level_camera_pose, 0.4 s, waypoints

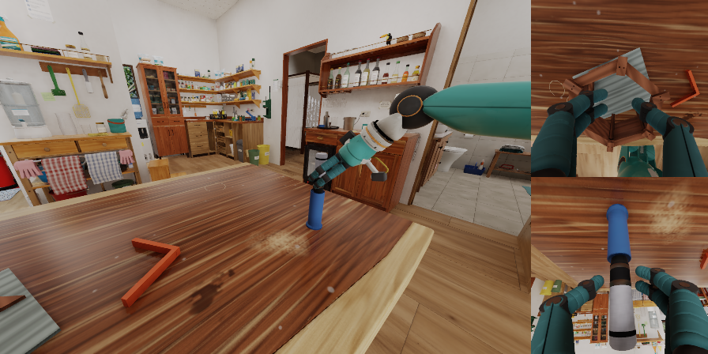R 152 167 448, -48 74 47, -70 0 -71, 43, tips 0 -30 145, 12 30 146, -12 30 146. L -551 29 167, 0 100 0, 78 0 63, 33, tips 0 26 146, 12 -24 147, -12 -24 146. Base. Head -5 20. Camera 321, 0 34 94, 100 0 0
R538542362452574547430500429043t500500500i500500500m500500500 L362507292500600500578500563033t500500500i500500500m500500500 B500500500 E500500

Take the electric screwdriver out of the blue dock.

R537543362452573548429500429046t500499500i500499500 L362508292500600500578500563033
